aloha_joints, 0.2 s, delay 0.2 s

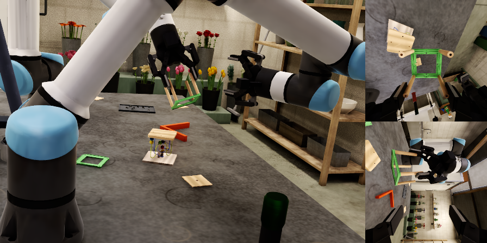R joints 0 35 78 23 30 -90, 544 -80 264, -50 86 0, 0 0 100, 85. L joints 31 0 122 154 73 -56, 416 -35 239, 28 -50 -82, 95 4 31, 72. Camera 67 -1169 439, 30 92 -26, 95 -28 10
[0.546, -0.002, 2.127, 2.683, 1.276, -0.985, 0.84, -0.004, 0.605, 1.356, 0.394, 0.531, -1.564, 1.00]

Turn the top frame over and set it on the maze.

[0.713, 0.153, 1.817, 2.131, 1.509, -1.164, 0.73, -0.004, 0.604, 1.357, 0.394, 0.530, -1.563, 1.00]
